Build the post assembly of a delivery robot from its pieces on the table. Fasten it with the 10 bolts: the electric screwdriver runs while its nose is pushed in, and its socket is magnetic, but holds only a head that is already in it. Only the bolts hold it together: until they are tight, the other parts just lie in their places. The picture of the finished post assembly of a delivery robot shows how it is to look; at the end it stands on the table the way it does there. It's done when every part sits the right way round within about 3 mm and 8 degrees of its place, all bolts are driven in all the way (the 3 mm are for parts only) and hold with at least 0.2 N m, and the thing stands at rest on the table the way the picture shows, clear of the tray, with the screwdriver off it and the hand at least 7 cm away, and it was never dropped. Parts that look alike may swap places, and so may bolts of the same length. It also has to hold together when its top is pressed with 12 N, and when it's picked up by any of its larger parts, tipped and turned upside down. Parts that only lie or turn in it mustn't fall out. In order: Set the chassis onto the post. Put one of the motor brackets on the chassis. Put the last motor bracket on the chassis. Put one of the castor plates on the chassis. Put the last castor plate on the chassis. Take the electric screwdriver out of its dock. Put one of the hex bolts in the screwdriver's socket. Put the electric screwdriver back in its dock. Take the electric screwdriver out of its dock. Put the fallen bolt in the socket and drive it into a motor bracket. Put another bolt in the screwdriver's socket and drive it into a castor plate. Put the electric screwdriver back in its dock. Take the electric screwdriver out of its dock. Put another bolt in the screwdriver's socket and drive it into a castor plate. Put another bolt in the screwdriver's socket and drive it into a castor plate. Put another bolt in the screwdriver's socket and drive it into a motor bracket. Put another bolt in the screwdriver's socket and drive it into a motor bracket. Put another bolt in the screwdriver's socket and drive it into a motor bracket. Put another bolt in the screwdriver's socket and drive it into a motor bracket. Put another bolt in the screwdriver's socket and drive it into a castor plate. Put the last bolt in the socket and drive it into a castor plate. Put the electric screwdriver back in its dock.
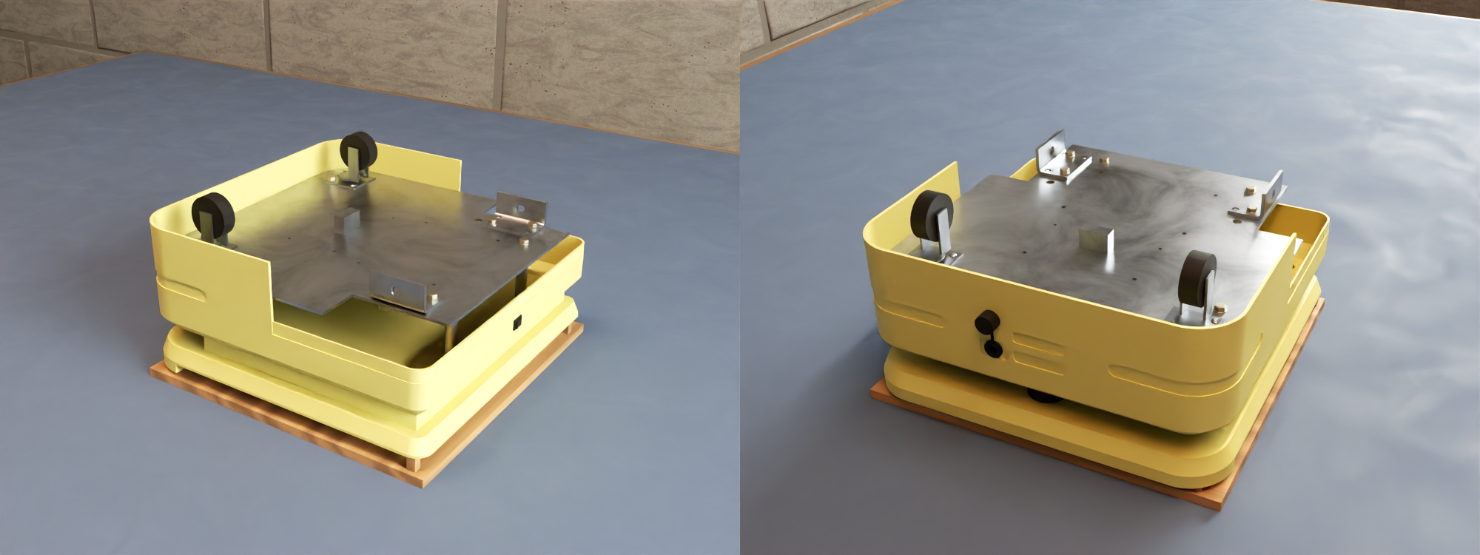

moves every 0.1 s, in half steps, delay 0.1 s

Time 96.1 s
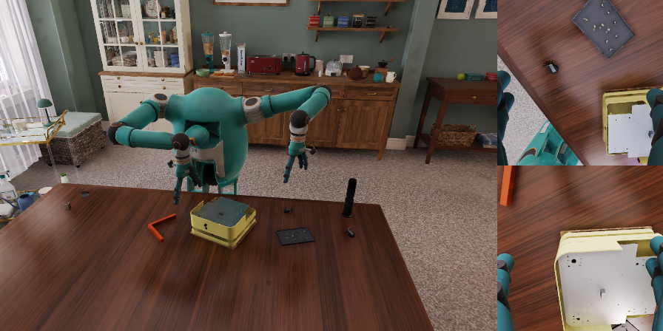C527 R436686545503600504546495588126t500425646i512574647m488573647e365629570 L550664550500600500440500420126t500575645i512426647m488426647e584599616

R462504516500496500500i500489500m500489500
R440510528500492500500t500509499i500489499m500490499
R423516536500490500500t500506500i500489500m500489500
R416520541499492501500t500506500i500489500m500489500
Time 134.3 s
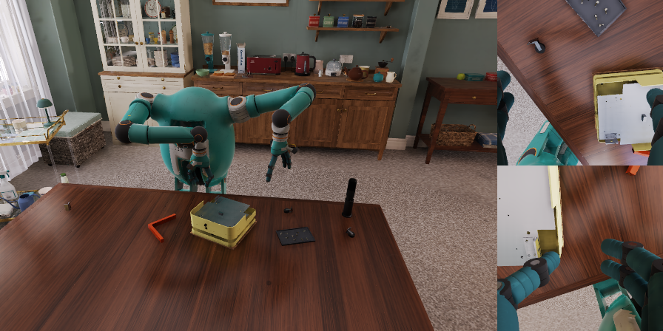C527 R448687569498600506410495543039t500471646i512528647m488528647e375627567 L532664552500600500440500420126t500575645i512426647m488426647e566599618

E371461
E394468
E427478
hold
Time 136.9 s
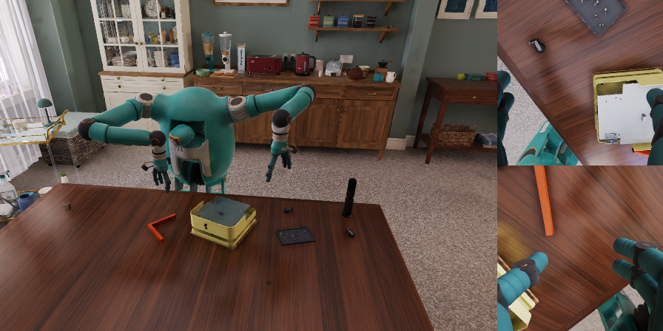C527 R402694571499600504440496580063t500459646i512540646m488540647e331629579 L532664552500600500440500420126t500575645i512426647m488426647e566599618

R404514490499530501500
R399514491499528501500
R401514493499526501500
R400514497499528501500
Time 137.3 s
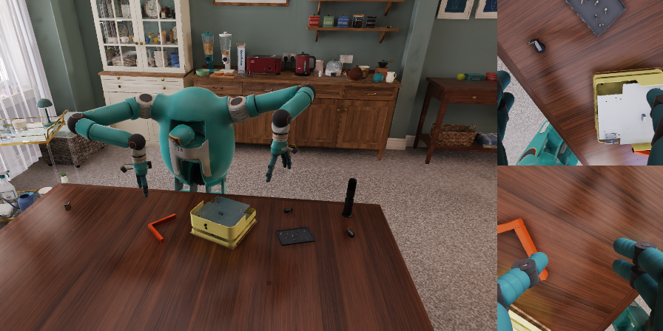C527 R380697569499600503460497591063t500459646i512540646m488540647e314628593 L532664552500600500440500420126t500575645i512426647m488426647e566599618

R402514503499528501500e447476574
R405514508500528500500
R407516513500528500500
R405518517499528501500
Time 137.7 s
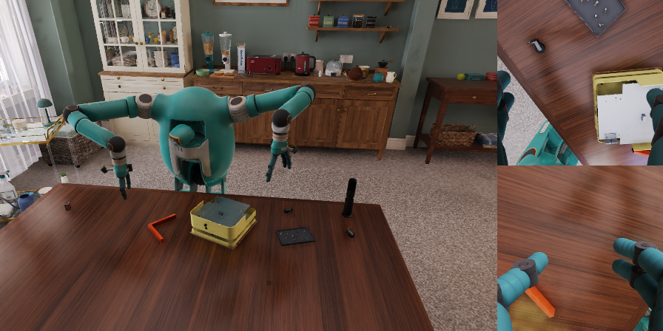C527 R358700570499600503480497598063t500459646i512540646m488540647e302623610 L532664552500600500440500420126t500575645i512426647m488426647e566598618

R404516518497530500500
R407514518497530500500
R404514518499528501500
R403514517500528500500
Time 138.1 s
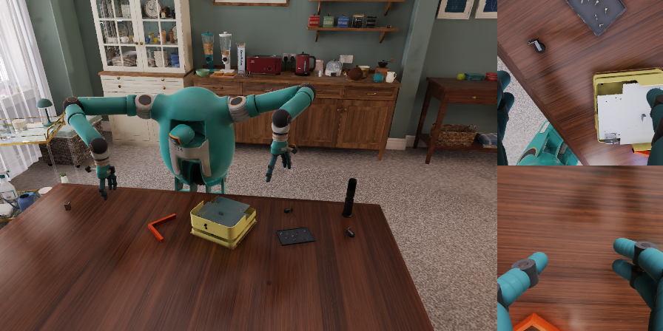C527 R337704574500600501503499600063t500459646i512540646m488540647e295618627 L532664552500600500440500420126t500575645i512426647m488426647e566599618

R404514515500530500500
R404512513499530501500
R403512511499530501500
R401514510499530501500
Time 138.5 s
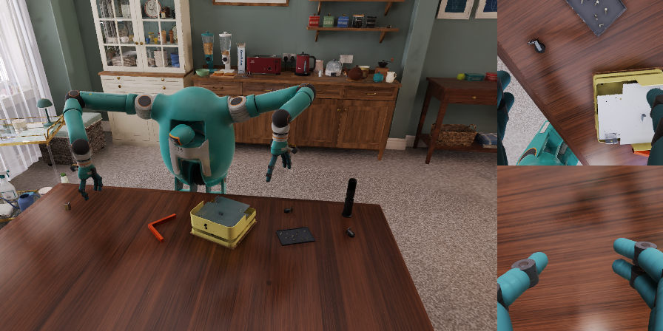C527 R315707577500600501525500597063t500459646i512540646m488540647e293613638 L532664552500600500440500420126t500575645i512426647m488426647e566599618

R400514508499530499500
R401514507499528499500
R401514507499528501500
R402512506499528501500e500500497
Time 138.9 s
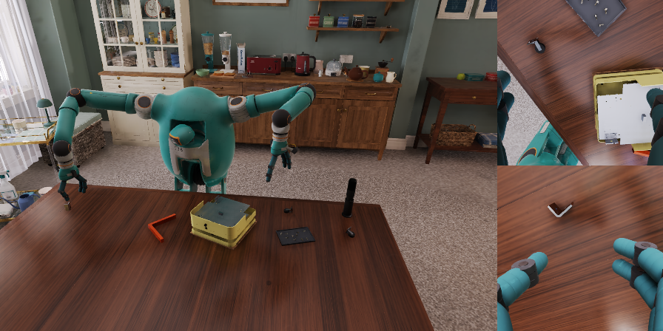C527 R293710579500600500546500589063t500459646i512540646m488540647e293612643 L532664552500600500440500420126t500575645i512426647m488426647e566599618

R422510505500524500500
R448508502500516500500
R469496498497508503500
R492504503
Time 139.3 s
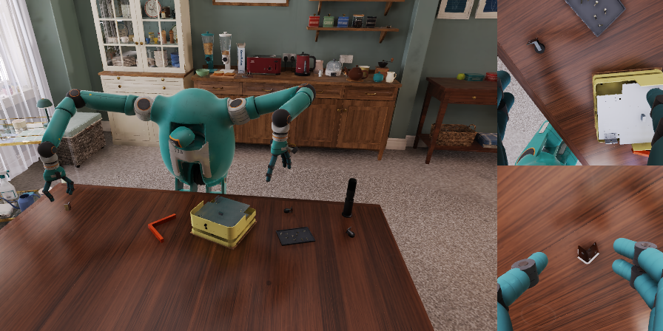C527 R278711580500600499560500580063t500459646i512540646m488540647e292613642 L532663552500600499440500420126t500575645i512426647m488426647e566599618

R501502501500502500500
hold
R500502500500500500500
R499504501
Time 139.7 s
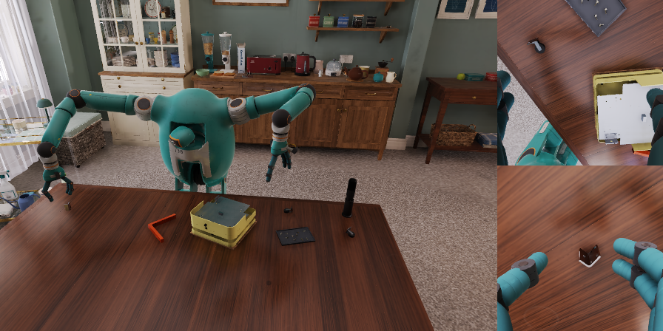C527 R278712580500600499560500580063t500459646i512540646m488540647e292613642 L532664552500600500440500420126t500575645i512426647m488426647e566599618

hold
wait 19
R500498500
R503488500
R503478500
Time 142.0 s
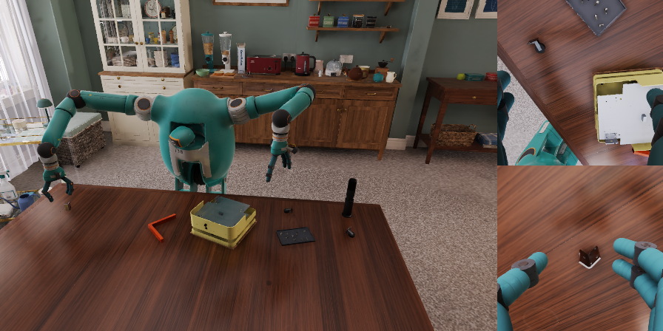C527 R278712580500600499560500580063t500459646i512540646m488540647e292613642 L532664552500600500440500420126t500575645i512426647m488426647e566599618

R501472499
R501472499
R501484499
hold
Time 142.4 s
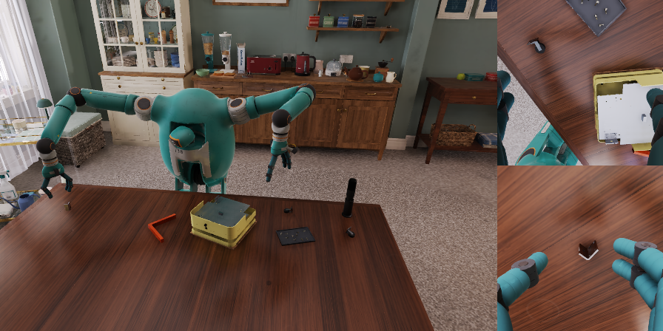C527 R278707580500600499560501580063t500459646i512540646m488540647e293610644 L532664552500600500440500420126t500575645i512426647m488426647e566599618

hold
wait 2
B500499500
B500495500
B500491500
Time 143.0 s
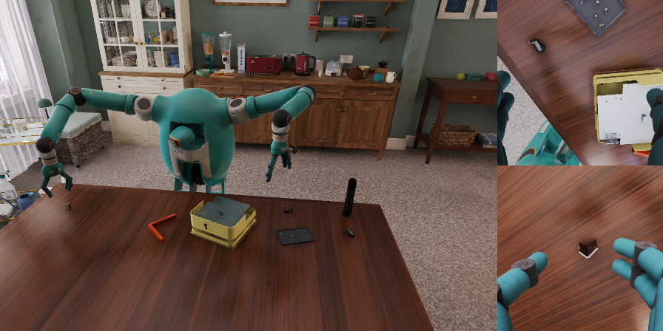C527 R278706580500600499560501580063t500459646i512540646m488540647e293610644 L532664552500600500440500420126t500575645i512426647m488426647e566599618

B500486500
R497500500 B500482500
B500478500
B500475500
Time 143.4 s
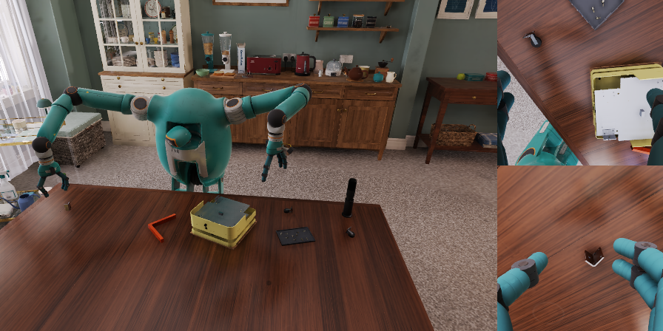C527 R273706581500600499560500580063t500459646i512540646m488540647e287610644 L526664552500600500440500420126t500575645i512426647m488426647e560599619

B500472500
B500470500
B500467500
B500466501
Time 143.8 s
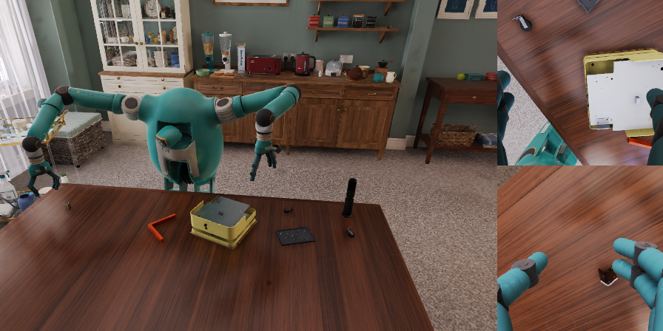C527 R260706582500600499560501580063t500459646i512540646m488540647e275610646 L514664554500600500440500420126t500575645i512426647m488426647e548599620

B500464501
B500463500
B500463500
B500463500
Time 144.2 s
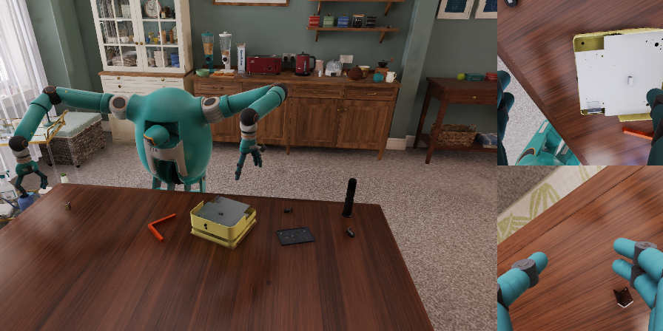C527 R245706584500600499560501580063t500459646i512540646m488540647e259610648 L499664556500600500440500420126t500575645i512426647m488426647e532599622

B500464500
B500465500
B500467500
B500469500
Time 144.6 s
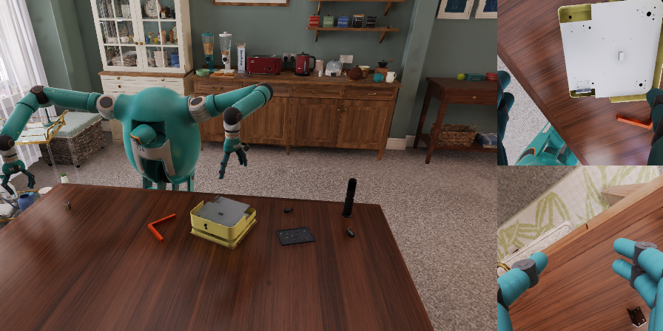C527 R229706586500600499560500580063t500459646i512540646m488540647e243610649 L482664558500600500440500420126t500575645i512426647m488426647e516599624

B500472500
B500475500
B500478501
B500482501
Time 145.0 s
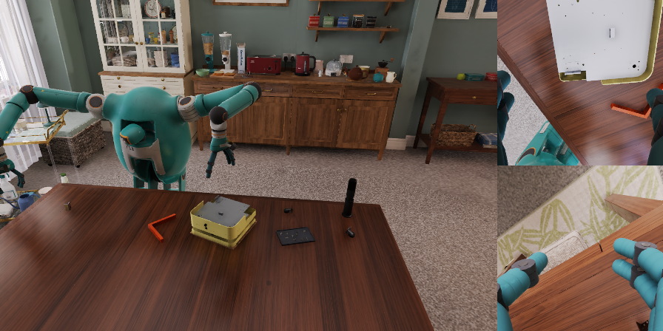C527 R216706587500600499560500580063t500459646i512540646m488540647e231610651 L470664559500600500440500420126t500575645i512426647m488426647e504599626

B500486500
B500490499
B500494500
hold
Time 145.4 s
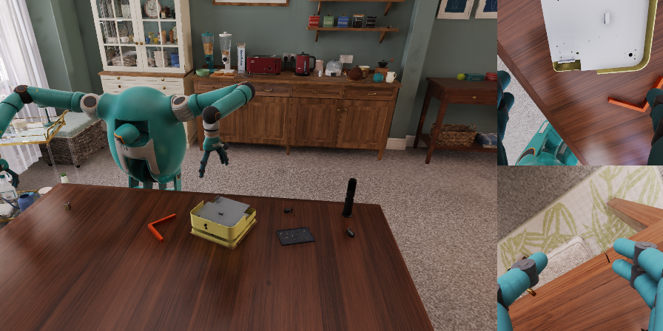C527 R209706588500600499560500580063t500459646i512540646m488540647e224610652 L463664560500600500441500420126t500575645i512426647m488426647e497599626

hold
hold
hold
hold
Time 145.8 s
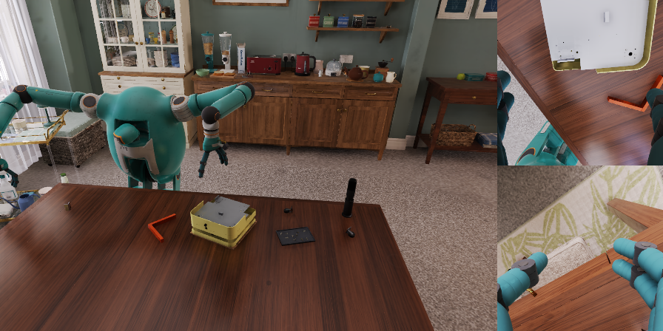C527 R209706588500600499560501580063t500459646i512540646m488540647e224610651 L463664560500600500441500420126t500575645i512426647m488426647e497599627

hold
hold
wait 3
E502500
E515500
